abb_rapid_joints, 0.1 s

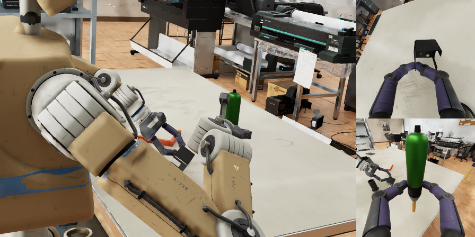R joints 45 35 -49 125 -29 -40 161, 474 -38 1048, 69 68 -25, 71 -71 1, 27, tips 0 -23 145, 0 20 146. L joints 62 61 -84 100 -21 -12 129, 521 275 856, 63 -43 -65, -77 -42 -48, 0, tips 0 5 145, 0 -6 145. Torso joints 483. Base. Camera -187 -963 1457, 46 82 -33, 88 -46 8
T_ROB_R: MoveAbsJ [45.2,35.3,-48.8,125.1,-29.2,-39.9,160.7], vmax, fine, tool0;
T_ROB_R: g_MoveTo 26.9;
T_ROB_R: Set_thumb [0.0,-23.4,145.2];
T_ROB_R: Set_index [0.0,20.1,146.2];
T_ROB_L: MoveAbsJ [62.1,60.7,-84.0,100.0,-20.8,-12.4,128.8], vmax, fine, tool0;
T_ROB_L: g_MoveTo 0.0;
T_ROB_L: Set_thumb [0.0,4.6,144.6];
T_ROB_L: Set_index [0.0,-5.9,145.5];
Set_torso [483.5];
Set_base [0.0,0.0,0.0];

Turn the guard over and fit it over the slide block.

T_ROB_R: MoveAbsJ [45.6,35.3,-48.7,125.2,-29.6,-40.1,161.2], vmax, fine, tool0;
T_ROB_R: g_MoveTo 11.9;
T_ROB_R: Set_thumb [0.0,4.0,133.3];
T_ROB_R: Set_index [0.0,-19.6,123.9];
T_ROB_L: MoveAbsJ [57.5,64.9,-85.1,106.9,-10.2,-16.8,141.5], vmax, fine, tool0;
T_ROB_L: Set_thumb [0.0,-19.4,129.5];
T_ROB_L: Set_index [0.0,31.0,118.5];
Set_torso [482.1];
